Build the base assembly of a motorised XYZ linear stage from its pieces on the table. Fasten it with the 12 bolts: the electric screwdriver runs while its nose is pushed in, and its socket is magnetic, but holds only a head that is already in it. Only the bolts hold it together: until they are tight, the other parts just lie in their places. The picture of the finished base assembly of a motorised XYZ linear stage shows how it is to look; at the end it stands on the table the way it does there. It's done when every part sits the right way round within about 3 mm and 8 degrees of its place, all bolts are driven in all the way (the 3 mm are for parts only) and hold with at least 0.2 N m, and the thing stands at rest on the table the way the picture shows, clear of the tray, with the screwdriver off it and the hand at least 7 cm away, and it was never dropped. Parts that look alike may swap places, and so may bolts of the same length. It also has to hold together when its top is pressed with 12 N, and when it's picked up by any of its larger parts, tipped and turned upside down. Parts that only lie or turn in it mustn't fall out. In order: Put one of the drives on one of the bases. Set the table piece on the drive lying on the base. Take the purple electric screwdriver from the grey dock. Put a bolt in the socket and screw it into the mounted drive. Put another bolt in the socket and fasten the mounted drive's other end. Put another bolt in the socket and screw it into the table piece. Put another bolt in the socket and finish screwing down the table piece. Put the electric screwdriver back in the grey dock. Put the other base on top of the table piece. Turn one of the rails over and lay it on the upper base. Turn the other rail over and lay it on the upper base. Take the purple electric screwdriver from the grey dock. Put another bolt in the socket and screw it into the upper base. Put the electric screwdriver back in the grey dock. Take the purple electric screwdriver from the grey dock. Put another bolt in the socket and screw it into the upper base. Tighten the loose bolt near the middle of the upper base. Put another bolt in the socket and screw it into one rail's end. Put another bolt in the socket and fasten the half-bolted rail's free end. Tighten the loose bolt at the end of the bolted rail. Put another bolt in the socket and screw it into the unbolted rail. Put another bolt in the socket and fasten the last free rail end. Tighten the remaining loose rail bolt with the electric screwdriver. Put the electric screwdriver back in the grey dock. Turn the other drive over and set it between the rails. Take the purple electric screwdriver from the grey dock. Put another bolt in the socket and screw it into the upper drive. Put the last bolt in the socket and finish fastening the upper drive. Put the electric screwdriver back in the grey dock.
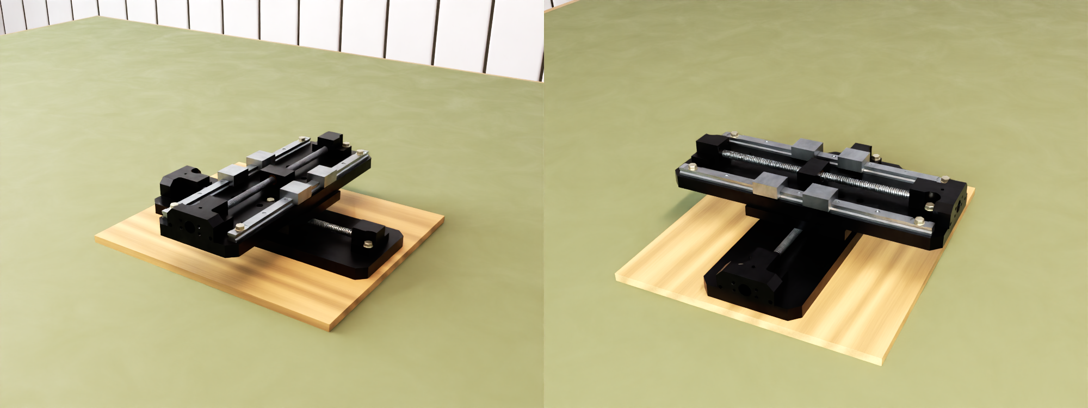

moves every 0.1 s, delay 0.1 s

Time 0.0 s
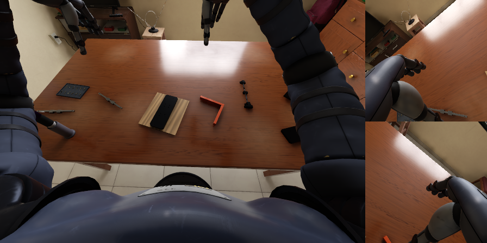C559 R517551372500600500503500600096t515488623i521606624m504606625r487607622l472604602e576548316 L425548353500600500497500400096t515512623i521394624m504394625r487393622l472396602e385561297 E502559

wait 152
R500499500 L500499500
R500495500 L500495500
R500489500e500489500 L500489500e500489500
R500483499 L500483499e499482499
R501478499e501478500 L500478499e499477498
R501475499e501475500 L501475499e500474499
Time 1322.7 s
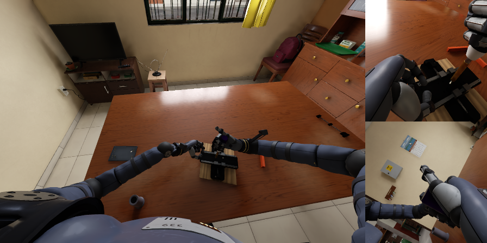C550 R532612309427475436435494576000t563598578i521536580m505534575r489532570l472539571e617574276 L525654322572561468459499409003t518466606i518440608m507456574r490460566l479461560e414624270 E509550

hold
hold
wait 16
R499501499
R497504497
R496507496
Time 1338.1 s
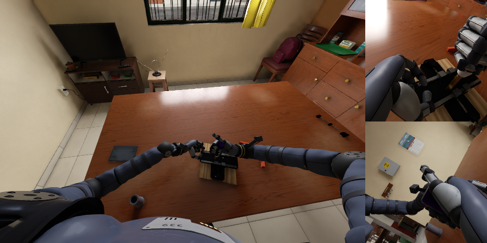C550 R530621307427477436435494576000t563598578i521535579m505533574r489531569l472538571e613580277 L525654322572561468459499409003t518466606i518440608m507456574r490460566l479461560e414624270 E509550

R502499501
hold
hold
hold
hold
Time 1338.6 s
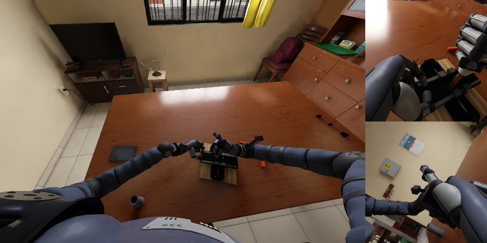C550 R531620308427476436435494576000t563598578i521535579m505533574r489531569l472538571e614580277 L525654322572561468459499409003t518466606i518440608m507456574r490460566l479461560e414624270 E509550

hold
hold
hold
hold
hold
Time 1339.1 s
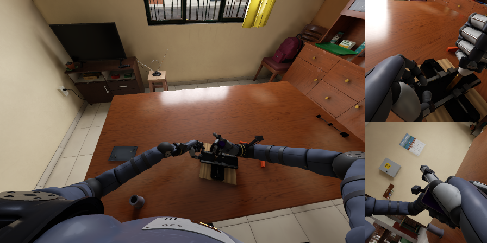C550 R531620308427476436435494576000t563598578i521535579m505533574r489531569l472538571e614580277 L525654322572561468459499409003t518466606i518440608m507456574r490460566l479461560e414624270 E509550

hold
hold
hold
hold
hold
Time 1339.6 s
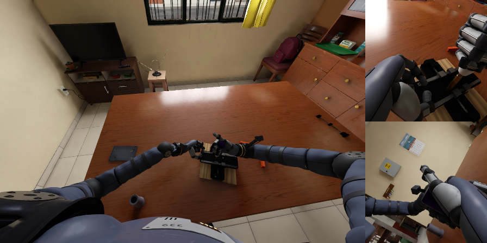C550 R531620308427476436435494576000t563598578i521535579m505533574r489531569l472538571e614580277 L525654322572561468459499409003t518466606i518440608m507456574r490460566l479461560e414624270 E509550

hold
hold
hold
hold
hold
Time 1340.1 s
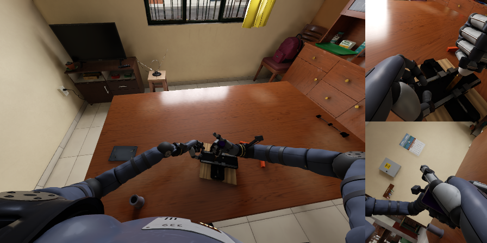C550 R531620308427476436435494576000t563598578i521535579m505533574r489531569l472538571e614580277 L525654322572561468459499409003t518466606i518440608m507456574r490460566l479461560e414624270 E509550

hold
hold
R500500501
R499499502498500499500e499496503
R498498502498500498500l500500497
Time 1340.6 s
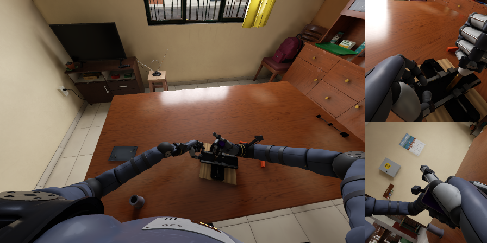C550 R531620308427476436435494576000t563598578i521535579m505533574r489531569l472538571e614580277 L525654322572561468459499409003t518466606i518440608m507456574r490460566l479461560e414624270 E509550

R498498499501500499500
R500498497
R502497496503500501500
R503497497502500501500
R503498500500500501500
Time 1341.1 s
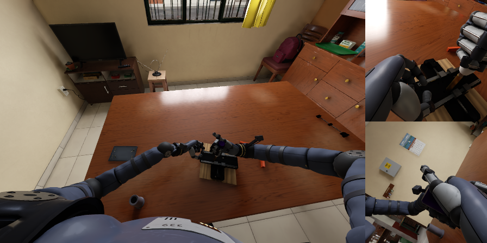C550 R531620307427477435435493576000t562598578i521535579m505533574r489531569l472538570e614579277 L525655322572561468459499409003t518466606i518440608m507456574r490460566l479461560e414624270 E509550

R503497503499500501500
R500497503498500500500
R498498501
R498499500
hold
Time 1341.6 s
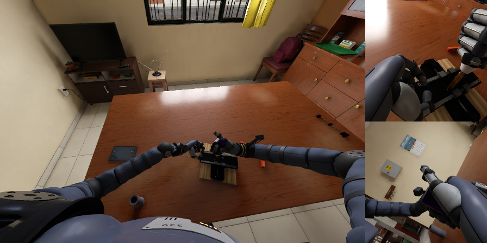C550 R531619308428474436435494576000t562598578i521535579m505533574r489531569l472538570e614579277 L525655322572561468459499409003t518466606i518440608m507456574r490460566l479461560e414624270 E509550

hold
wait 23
R499496499501500499500
R499493499
R499489499
R499486499
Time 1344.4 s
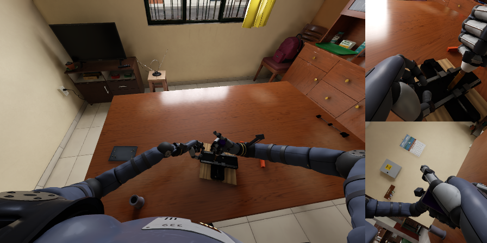C550 R531618308427475436435494576000t562598578i521535579m505533574r489531569l472538570e615578277 L525655322572561468459499409003t518466606i518440608m507456574r490460566l479461560e414624270 E509550

R500483499
R500482500
R500484500
R500489500
R500494500
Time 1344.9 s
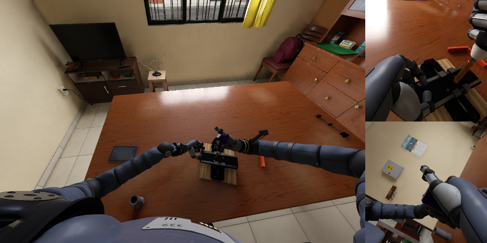C550 R531609308427475436435494576000t562598578i521535579m505533574r489531569l472538570e618573275 L525655322572561468459499409003t518466606i518440608m507456574r490460566l479461560e414624270 E509550

hold
hold
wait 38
R502499500 L503499500
R516501504 L516496503
R530504509 L529493506
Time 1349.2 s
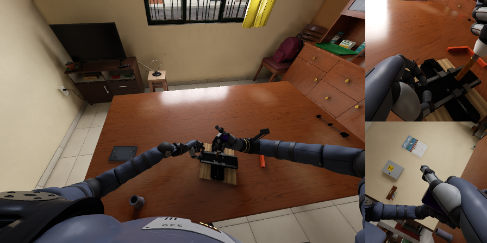C550 R531608308427475436435494576000t562598578i521535579m505533574r489531569l472538570e618572275 L526655322572561468459499409003t518466606i518440608m507456574r490460566l479461560e415624270 E509550

R533508510 L533495506
R526511508 L527499504
R513512504e496505504 L515504502
R503512500 L504507500
R499511499 L499505499
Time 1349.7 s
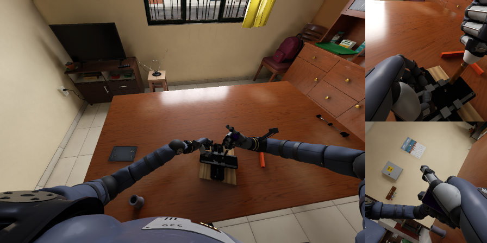C550 R544613312427475436435494576000t562598578i521535579m505533574r489531569l472538570e618573274 L539653324572561467459499409003t518466606i518440608m507456574r490460566l479461560e427626273 E509550

R499510500 L499502499
R500507500
hold
hold
hold
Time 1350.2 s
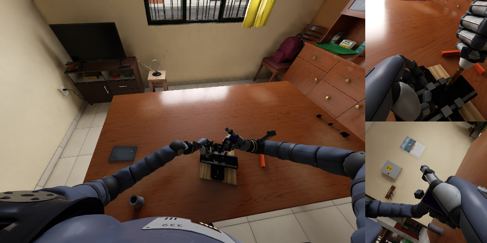C550 R544617312427475436435494576000t562598578i521535579m505533574r489531569l472538570e616576276 L539654324572561468459499409003t518466606i518440608m507456574r490460566l479461560e427627273 E509550

hold
hold
hold
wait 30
R499501500
R498503499
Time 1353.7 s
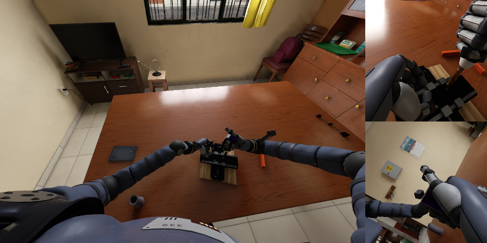C550 R544617312427475436435494576000t562598578i521535579m505533574r489531569l472538570e616576276 L539654324572561468459499409003t518466606i518440608m507456574r490460566l479461560e427627273 E509550

R497505499
R498505499
R499504500
R500503500m500502493
R500503499i500500494r500502495 L500500500
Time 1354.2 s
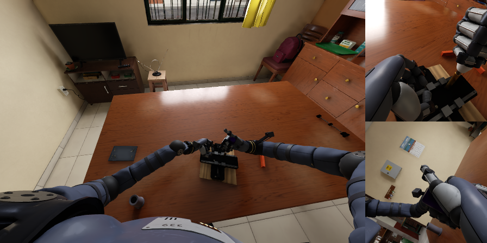C550 R543619312428475436435494576000t563598578i521534578m505533573r488531568l472538571e615577276 L539654324572561468459499409003t518466606i518440608m507456574r490460566l479461560e427627273 E509550

Rm500502494r500502495
Rm500502494
hold
Rm500502494r500502495
hold
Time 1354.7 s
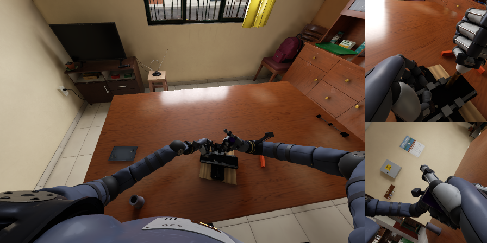C550 R543619312427476436435494576000t563598577i521534577m505532571r489530566l472538571e615578276 L539655324572561468459499409003t518466606i518440608m507456574r490460566l479461560e427627273 E509550

Rm500502493
R501503500r500502495
R500504500
R500505500
R500505499
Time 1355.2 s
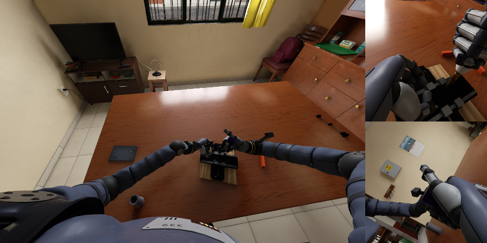C550 R543620312427476436435494576000t563598577i521534577m505531570r489530566l472538571e615578277 L539654324572561468459499409003t518466606i518440608m507456574r490460566l479461560e427627273 E509550

R500505499
Rr500502495
hold
hold
R501502500
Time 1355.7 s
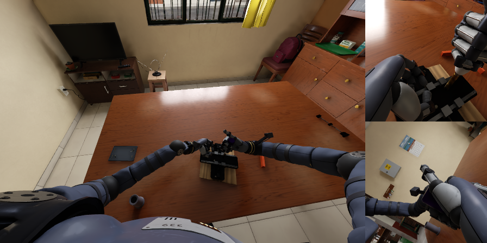C550 R543621311427476436435494576000t563598577i521534577m505531570r489530565l473538570e615578277 L539654324572561468459499409003t518466606i518440608m507456574r490460566l479461560e427627273 E509550

R501500501
R501499501
hold
hold
hold
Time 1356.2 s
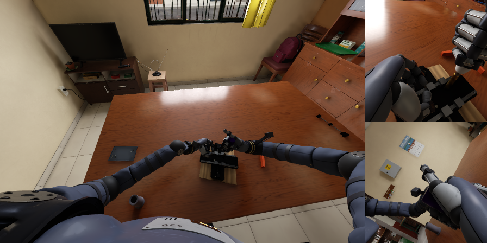C550 R543620312427476436435494576000t563598577i521534577m505531570r489530565l473538570e615578276 L539654324572561468459499409003t518466606i518440608m507456574r490460566l479461560e427627273 E509550

R501501500
hold
hold
hold
R500500500
R500496501
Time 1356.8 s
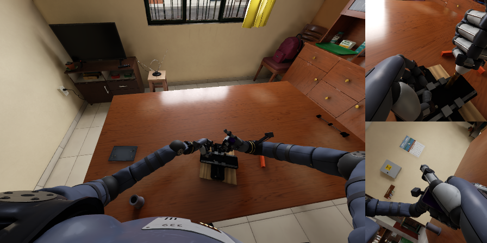C550 R543620312427476436435494576000t563598577i521534577m505531570r489530565l473538570e615578276 L539654324572561468459499409003t518466606i518440608m507456574r490460566l479461560e427627273 E509550

R501494501
hold
R500497499
hold
hold
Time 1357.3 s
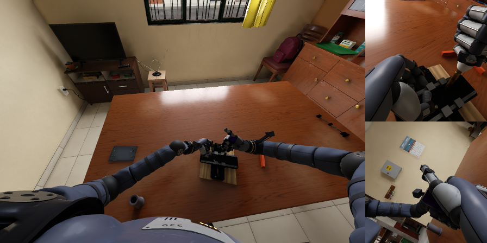C550 R543618312427475436435494576000t563598577i521534577m505531570r489530565l472538570e616577276 L539654324572561468459499409003t518466606i518440608m507456574r490460566l479461560e427627273 E509550

hold
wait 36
R500500500
R500502500
R500503500
R499503500
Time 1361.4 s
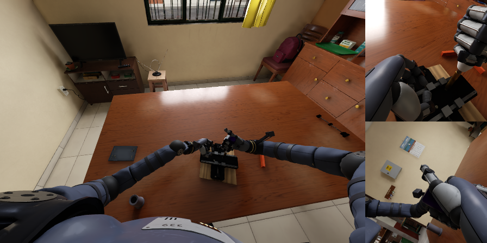C550 R544619312427475436435494576000t563598577i521534577m505531570r489530565l472538570e616577276 L539654324572561468459499409003t518466606i518440608m507456574r490460566l479461560e427627273 E509550

R499501499
hold
R501501499
hold
R500499500i501500494
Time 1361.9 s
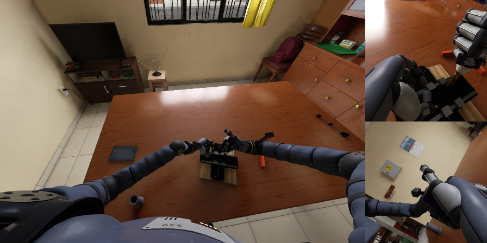C550 R543620311427475436435494576000t563598577i521534577m505531570r489530565l472538570e615578276 L539655324572561468459499409003t518466606i518440608m507456574r490460566l479461560e427627273 E509550

hold
hold
R499499500i500500494m500502493r500502495
Rl500500497
R499499499
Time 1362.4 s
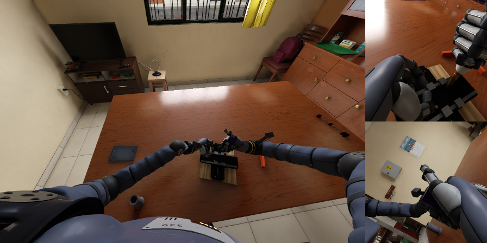C550 R543620312428475436435494576000t563598577i521534576m505531570r489530565l473538570e615578276 L539654324572561468459499409003t518466606i518440608m507456574r490460566l479461560e427627273 E509550

R499500498
Rr500502495
R500500498l500500497
R501500499
hold
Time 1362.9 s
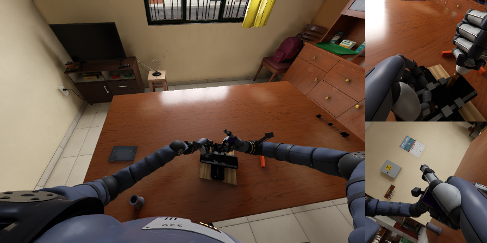C550 R543620311427475436435494576000t563598577i521533576m505531570r489529564l473537570e615578276 L539654324572561468459499409003t518466606i518440608m507456574r490460566l479461560e427627273 E509550

R501500500
hold
R501500501
R501500501
R501500501
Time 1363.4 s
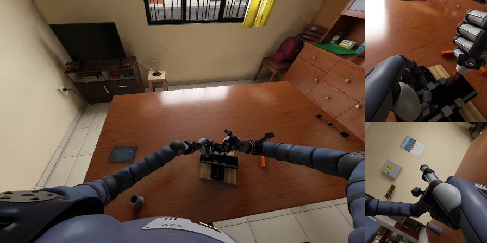C550 R544620311428475436435494576000t563598577i521533576m505531570r489529564l473537570e615578276 L539654324572561468459499409003t518466606i518440608m507456574r490460566l479461560e427627273 E509550

hold
R500500501
R499500502
hold
R499500501
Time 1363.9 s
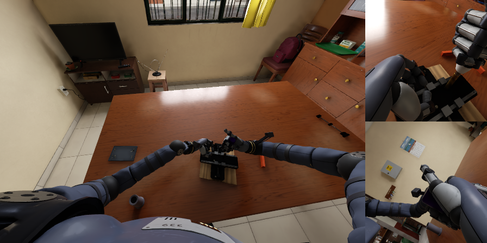C550 R544620312428475436435494576000t563598577i521533576m505531570r489529564l473537570e615578276 L539654324572561468459499409003t518466606i518440608m507456574r490460566l479461560e427627273 E509550

R499500500
R500500499
Rr500502495
R500501499
hold
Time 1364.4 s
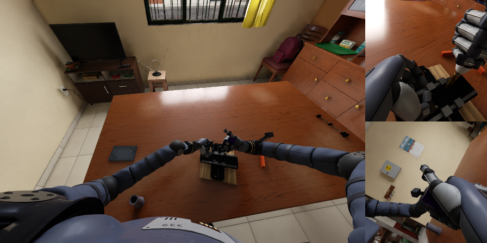C550 R543620312427475436435494576000t563598577i521533576m505531569r489529564l473537570e615578276 L539654324572561468459499409003t518466606i518440608m507456574r490460566l479461560e427627273 E509550

hold
R501501500
hold
hold
hold
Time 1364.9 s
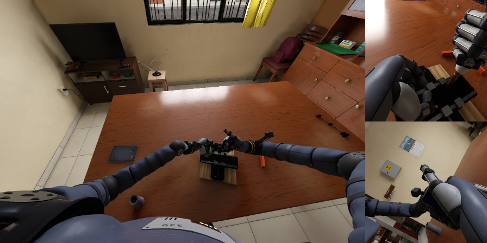C550 R543620312427475436435494576000t563598577i521533576m505531569r489529564l473537570e615578276 L539654324572561468459499409003t518466606i518440608m507456574r490460566l479461560e427627273 E509550

R500502500
R500503499
R499504499
R499504499
R500504500
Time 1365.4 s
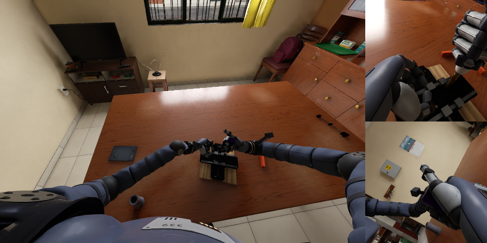C550 R543620312427476436435494576000t563598577i521533576m505531569r489529564l473537570e615578276 L539654324572561468459499409003t518466606i518440608m507456574r490460566l479461560e427627273 E509550

R501504500499500500500
hold
hold
R501502500
R501501500
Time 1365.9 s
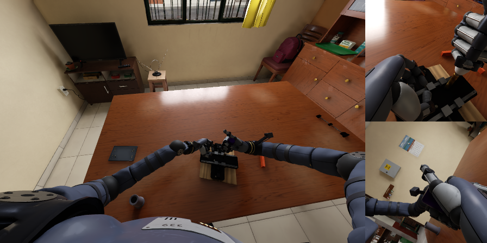C550 R543621312427476436435494576000t563598577i521533576m505531569r489529564l473537570e615579276 L539654324572561468459499409003t518466606i518440608m507456574r490460566l479461560e427627273 E509550

R501500501
R501500501
hold
R501501500
hold
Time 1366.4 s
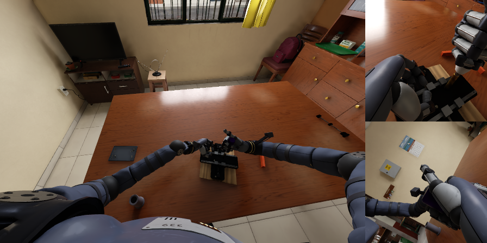C550 R543620312427476436435494576000t563598577i521533576m505531569r489529564l473537570e615578276 L539654324572561468459499409003t518466606i518440608m507456574r490460566l479461560e427627273 E509550

hold
hold
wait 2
R500502500
R500503500
R500504499
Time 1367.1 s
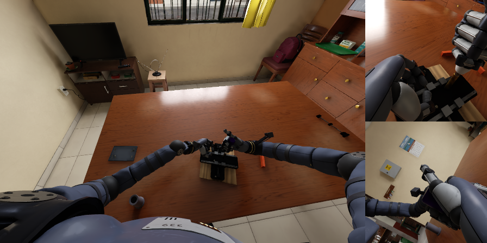C550 R543620312427476436435494576000t563598577i521533576m505531569r489529564l473537570e615578276 L539654324572561468459499409003t518466606i518440608m507456574r490460566l479461560e427627273 E509550

R500505499
R500505499
R500505499
R500505500
hold
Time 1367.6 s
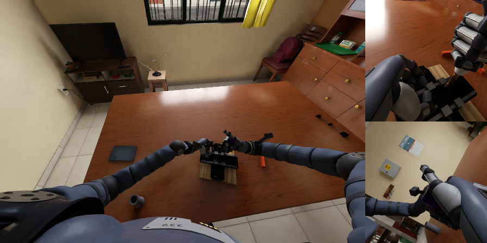C550 R543621311427476436435494576000t564598577i521533576m505531569r489529564l473537570e615579276 L539654324572561468459499409003t518466606i518440608m507456574r490460566l479461560e427627273 E509550

R500504500r500502495
Ri500500494m500502494r500502495l500500497
Rm500502493
hold
hold
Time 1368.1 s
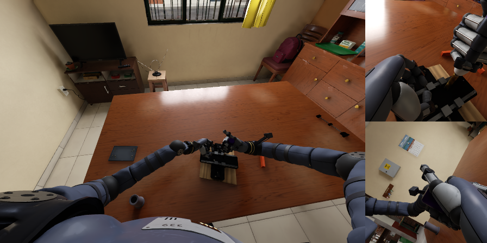C550 R543621312427477436435494576000t564598577i521533576m505530569r489529563l473536570e615579277 L539654324572561468459499409003t518466606i518440608m507456574r490460566l479461560e427627273 E509550

Rl500500496
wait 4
R501502500
R502500500
R502499500e498498502
R502499500
hold
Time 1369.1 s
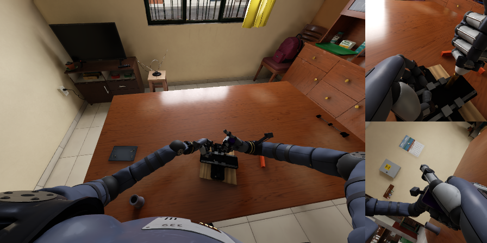C550 R543621311427476436435494576000t564598577i521533576m505530568r489529563l473536569e615578276 L539655324572561468459499409003t518466606i518440608m507456574r490460566l479461560e427627273 E509550

hold
hold
hold
hold
hold
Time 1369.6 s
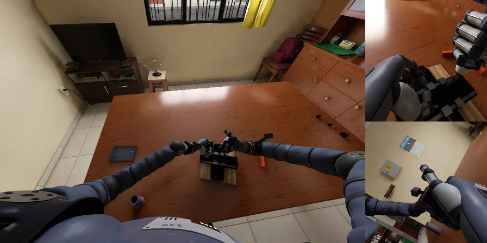C550 R543621311428476436435494576000t564598577i521533576m505530568r489529563l473536569e615579277 L539655324572561468459499409003t518466606i518440608m507456574r490460566l479461560e427627273 E509550

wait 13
R499501501
R498499503498500498500
hold
R499498499501500499500
R501498497
R503497497503501501500
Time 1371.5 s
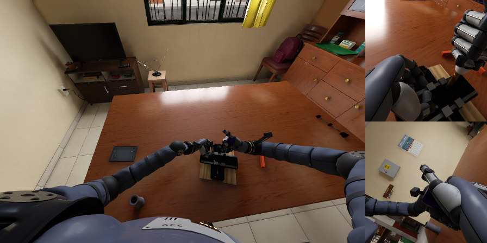C550 R543621311427476436435495576000t564598577i521533576m505530568r489529563l473536569e615578276 L539655324572561467459499409003t518466606i518440608m507456574r490460566l479461560e427627273 E509550

R504497498502501502500
R504497501500500502500
R501497502498500500500r500502495
R498498502498500498500
R497498501
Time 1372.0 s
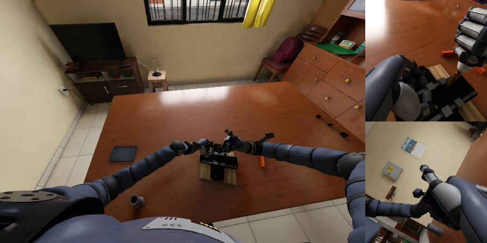C550 R544620312427474436435494576000t564598577i521533576m505530568r489528563l473536569e615578276 L539655324572561468459499409003t518466606i518440608m507456574r490460566l479461560e427627273 E509550

hold
hold
hold
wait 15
R500497499
R500494498
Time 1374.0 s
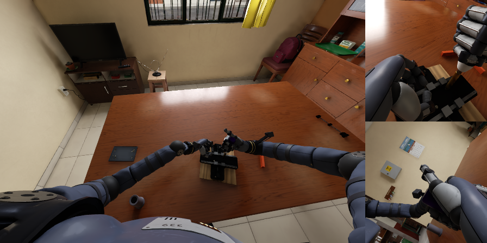C550 R543619312427475436435495576000t564598577i521533576m505530568r489528563l473536569e615578276 L539655324572561468459499409003t518466606i518440608m507456574r490460566l479461560e427627273 E509550

R500491499501500499500
R500487500
R500484500
R500482500
R500483500
